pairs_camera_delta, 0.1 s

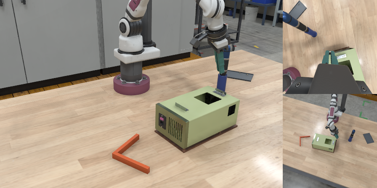R 289 -92 1072, 26 73 63, 25 58 -77, 6. Camera 583, 0 -90 -44

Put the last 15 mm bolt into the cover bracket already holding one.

position x=-19 y=+19 z=-20 rotation rx=-6.0 ry=-4.7 rz=-1.9 grip=-6
